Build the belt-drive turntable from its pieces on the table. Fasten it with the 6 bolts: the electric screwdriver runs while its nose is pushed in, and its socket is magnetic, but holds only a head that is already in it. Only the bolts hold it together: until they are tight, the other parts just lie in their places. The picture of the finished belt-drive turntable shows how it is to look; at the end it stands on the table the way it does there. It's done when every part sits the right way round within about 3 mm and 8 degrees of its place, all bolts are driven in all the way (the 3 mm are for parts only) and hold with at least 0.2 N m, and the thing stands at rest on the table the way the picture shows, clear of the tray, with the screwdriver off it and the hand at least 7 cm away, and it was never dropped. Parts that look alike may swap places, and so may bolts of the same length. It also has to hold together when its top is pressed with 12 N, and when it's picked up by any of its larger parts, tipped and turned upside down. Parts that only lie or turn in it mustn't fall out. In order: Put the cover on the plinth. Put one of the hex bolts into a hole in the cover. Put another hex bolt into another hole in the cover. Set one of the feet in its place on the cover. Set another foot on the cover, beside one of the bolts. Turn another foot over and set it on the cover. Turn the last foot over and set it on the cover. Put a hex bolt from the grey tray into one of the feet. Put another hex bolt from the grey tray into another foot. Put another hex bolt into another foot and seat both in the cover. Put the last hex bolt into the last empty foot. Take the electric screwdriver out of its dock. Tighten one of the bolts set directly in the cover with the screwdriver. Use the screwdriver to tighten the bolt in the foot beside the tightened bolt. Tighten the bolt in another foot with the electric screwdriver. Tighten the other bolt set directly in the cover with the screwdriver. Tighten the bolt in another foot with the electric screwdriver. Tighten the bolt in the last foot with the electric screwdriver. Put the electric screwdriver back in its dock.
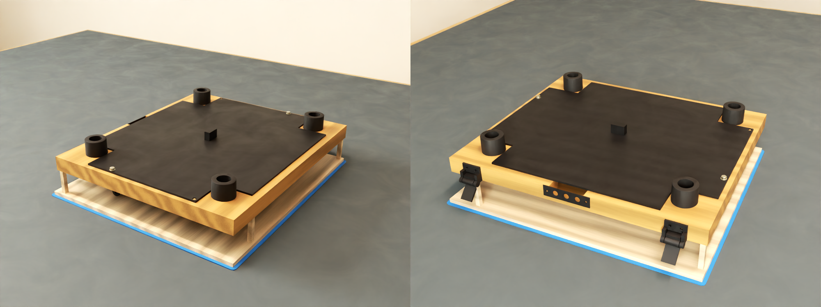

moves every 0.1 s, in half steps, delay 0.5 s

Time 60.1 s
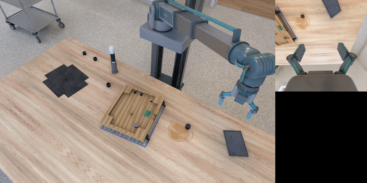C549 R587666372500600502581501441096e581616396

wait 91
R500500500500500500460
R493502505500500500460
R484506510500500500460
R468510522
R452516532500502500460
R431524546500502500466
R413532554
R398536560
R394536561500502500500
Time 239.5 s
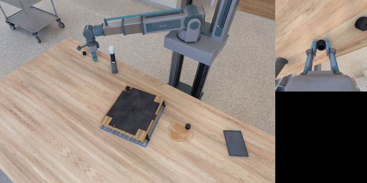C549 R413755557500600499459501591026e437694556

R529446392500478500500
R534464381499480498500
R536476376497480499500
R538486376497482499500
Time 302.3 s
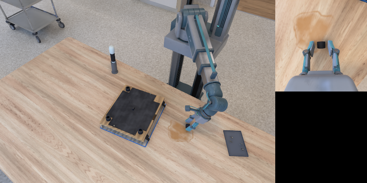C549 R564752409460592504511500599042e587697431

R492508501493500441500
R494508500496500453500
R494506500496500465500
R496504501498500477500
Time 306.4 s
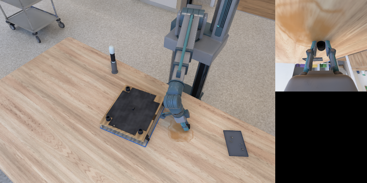C549 R561754410541591496511500599026e543698435

R437468561522510560500
R429468568520514561500
R429472568518516562500
R434474564518516562500
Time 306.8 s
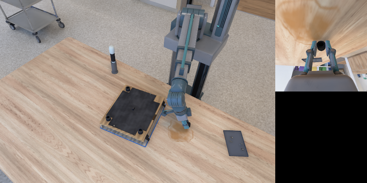C549 R561750411531595499510497599026e547692435

R437474561519514563500
R440474564517514564500
R439474567515516565500
R435474573515516565500
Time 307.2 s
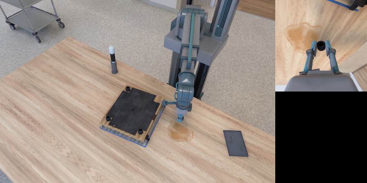C549 R551745420498599511517490598026e555686438

R436480570515516565500
R443486561516512562500
R456494548515508560500
R470502530515504554500
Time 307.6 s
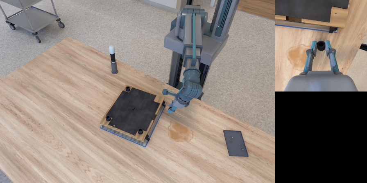C549 R539740431464591522530489595026e562686442

R483510517514502544500
R492512507510500533500
R495512504507498521500
hold
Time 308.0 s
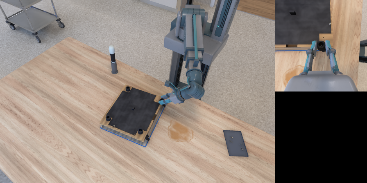C549 R528737443436569534541495591026e567693448

hold
hold
hold
hold
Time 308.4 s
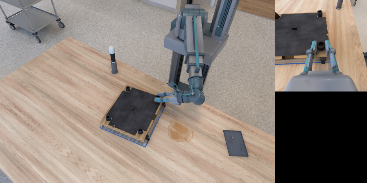C549 R524738447420545539544499590026e571704448

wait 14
R498504501
hold
R499506503
hold
R500506500
R500506500
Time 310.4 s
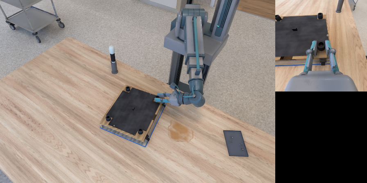C549 R524738447418541539543500590026e572707448

hold
R501504502
R502504499
R502504499
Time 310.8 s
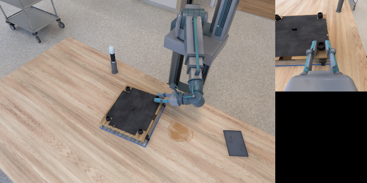C549 R523739447418541539543500590026e571708448

hold
R500500500
hold
hold
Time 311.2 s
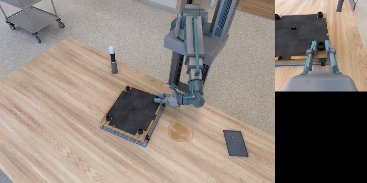C549 R523740447418541539543500590026e571708448

hold
hold
hold
hold
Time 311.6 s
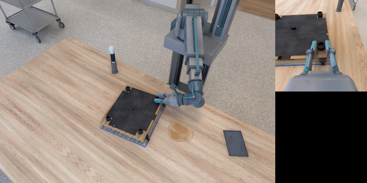C549 R524740447418541539543500590026e572709448

hold
R500500500500500500514
R502500499500500500505
hold
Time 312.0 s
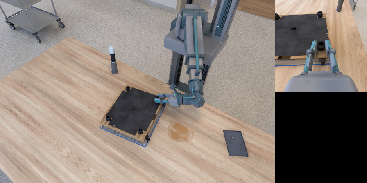C549 R524740447418541539543500590026e571708448

hold
hold
hold
hold
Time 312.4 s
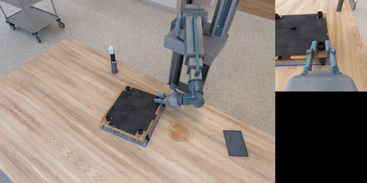C549 R524740447418541539543500590027e571708448

hold
hold
hold
hold
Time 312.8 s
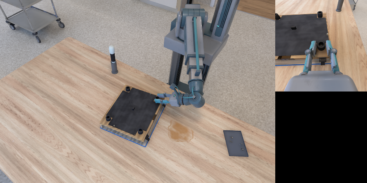C549 R524740447418541539543500590031e572708448

hold
hold
hold
hold
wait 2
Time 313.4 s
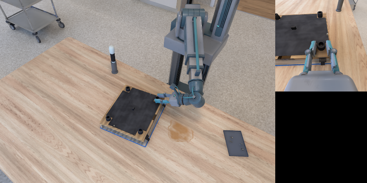C549 R524740447418541539543500590031e572708448

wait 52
R498494501500500500511
R498482501
R498468501
R499458503
R499454503
R498462501
R499472498
hold
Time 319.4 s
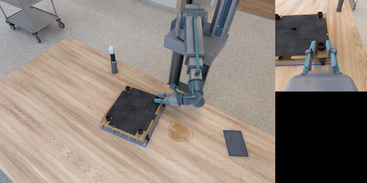C549 R524739447418541539543500590031e571708448

hold
hold
hold
hold
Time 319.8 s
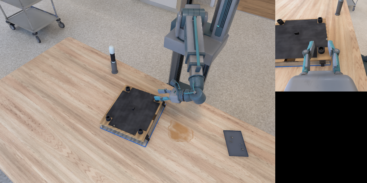C549 R523732448418541539543500590042e571701449

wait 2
B500502500
B500511500
B500525500
B500540500
B500551500
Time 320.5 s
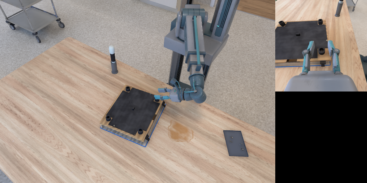C549 R523730447418541539543500590042e571700449

B499555500
B499553500
B500545500
B500534500
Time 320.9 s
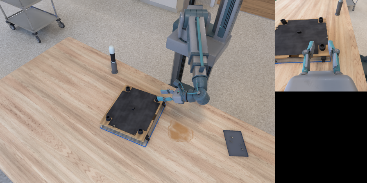C549 R529730443418541539543500590042e575700446

B500519500
hold
hold
hold
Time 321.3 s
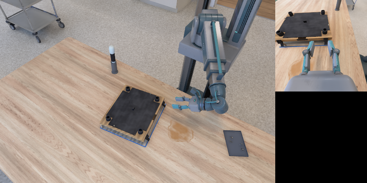C549 R549730429418541539543500590042e594700432

hold
hold
hold
hold
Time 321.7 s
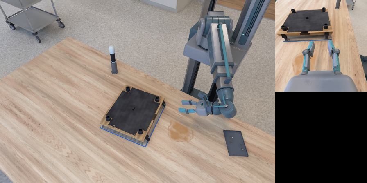C549 R554730425418541539543500590042e602700426

hold
hold
hold
hold
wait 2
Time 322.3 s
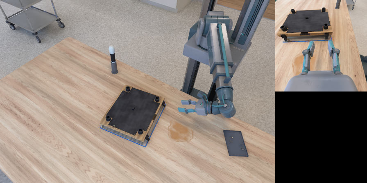C549 R554730425418541539543500590042e602700427

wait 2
R509502495497500497488
R527508486491498493500
R553516470484498485500
R579524454478496474500
R597530439473498467500
R604532435470500464500
R610532433470502460500
R615532435472504459500
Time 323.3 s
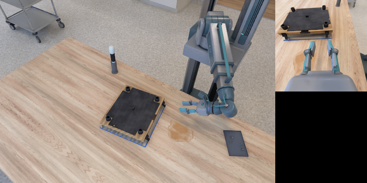C549 R557731424419544538543501590030e603699426

R617532434474506458500
R616534432476510458500
R613534431478510457500
R613534429483510459500
